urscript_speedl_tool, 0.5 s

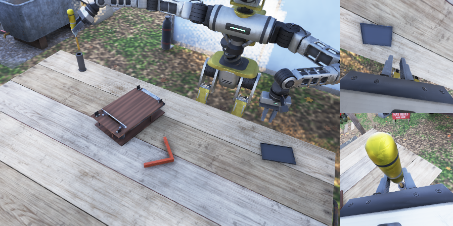R -487 653 1297, -70 61 -38, -48 0 88, 33. L 457 743 750, 0 100 -1, -96 0 28, 20. Base. Camera 921, 4 70 71, 100 -6 0

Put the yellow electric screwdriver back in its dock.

speedl(in_tool([-0.026, -0.002, 0.023, -0.05, 0.01, 0.03]), a=5) # right
rq_move(200) # right
speedl(in_tool([0.000, 0.000, 0.000, 0.00, 0.00, 0.00]), a=5) # left
rq_move(208) # left
set_base([0.000, 0.000, 0.000])
